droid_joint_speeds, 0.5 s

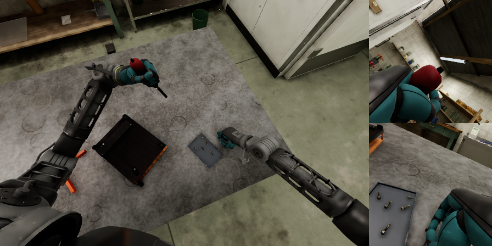R joints 55 46 -91 100 72 -29 4, 449 -69 9, -17 17 -97, 62 79 3, 0, tips 18 41 106, 19 54 107, 6 45 63, -10 44 56. L joints 4 34 3 105 141 -74 5, 412 206 369, -52 -84 17, -83 46 -31, 0, tips 35 -62 103, 20 -36 70, 6 -35 69, -9 -31 64. Torso joints 359. Base. Camera 211 22 737, 33 14 -93, 40 -92 0

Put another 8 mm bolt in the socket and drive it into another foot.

[0.06, 0.07, 0.08, 0.08, 0.32, -0.10, -0.09, 1.00, 0.000, 0.000, 0.000, 0.000, 0.000, 0.000, 0.000, 0.000, 0.000, 0.000, 0.000, 0.000, -0.03, -0.05, -0.04, 0.05, -0.04, 0.04, -0.03, 1.00, 0.000, 0.000, 0.000, -0.001, 0.000, -0.002, -0.003, 0.000, 0.000, 0.000, 0.000, 0.000, 0.000, 0.000, 0.000, 0.000]
